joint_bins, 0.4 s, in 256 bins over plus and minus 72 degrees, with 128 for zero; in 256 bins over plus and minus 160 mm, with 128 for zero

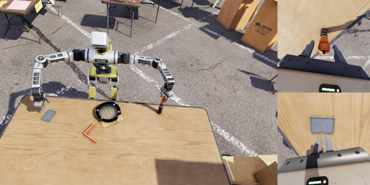R joints 99 64 -113 76 -82 77 -78, 477 -452 108, 1 0 -100, 100 -4 1, 11. L joints 112 79 -105 70 -88 98 -69, 400 576 217, 0 0 -100, -87 -50 0, 60. Torso joints 370. Base. Camera 1431 153 1396, -67 12 -73, 5 99 12

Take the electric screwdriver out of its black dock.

128 128 128 128 128 128 128 26 123 129 127 129 129 121 128 140 128 128 128 128
